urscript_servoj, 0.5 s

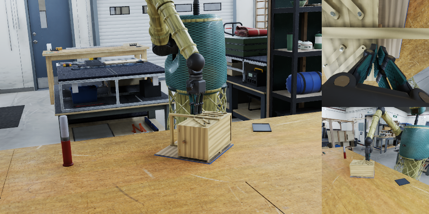R joints 131 6 22 100 -35 -38 -93, 752 -79 182, 1 -1 -100, -74 -67 0, 6. Torso joints 673. Base. Camera 2573 -239 626, -97 0 -22, 1 100 -5
servoj([2.2777, 0.1003, 0.3831, 1.7535, -0.6143, -0.6620, -1.6184])
rq_move(241)
set_torso([0.673])
set_base([0.000, 0.000, 0.0000])

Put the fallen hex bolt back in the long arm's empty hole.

servoj([2.2704, 0.1541, 0.4279, 1.6842, -0.6505, -0.7569, -1.7812])
rq_move(254)
set_base([0.000, 0.000, 0.0005])
